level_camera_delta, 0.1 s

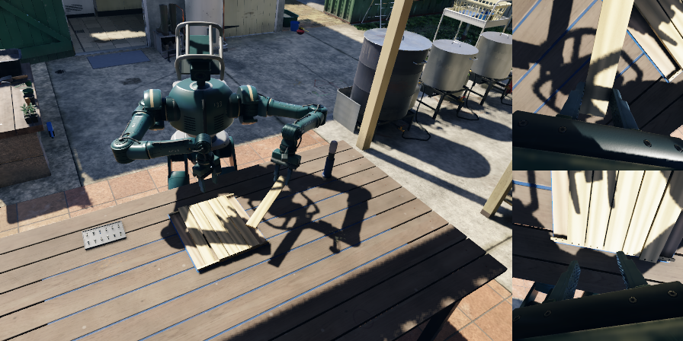R -134 988 1167, 8 100 4, -62 8 -78, 57. L 163 959 1184, -10 97 -23, -89 2 45, 39. Base. Camera 1104, 4 61 79, 100 -6 0

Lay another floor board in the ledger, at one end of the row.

R488487499495468504502 L478508489502532499489 B500500500
